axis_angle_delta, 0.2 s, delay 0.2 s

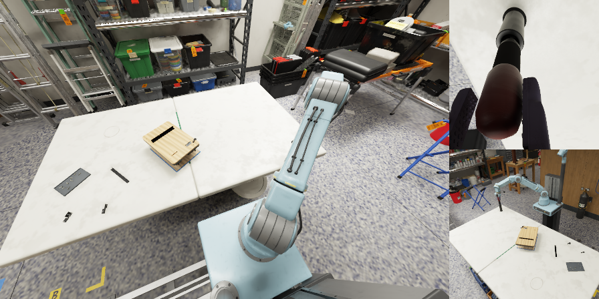R 480 -499 216, -2 0 -100, -5 100 0, 44. Base. Camera 11 159 772, 59 -21 -78, -34 -94 0

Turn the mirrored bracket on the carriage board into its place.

position: 0.1 0.1 4.6; rotation: -0.32 0.27 0.91 0.1
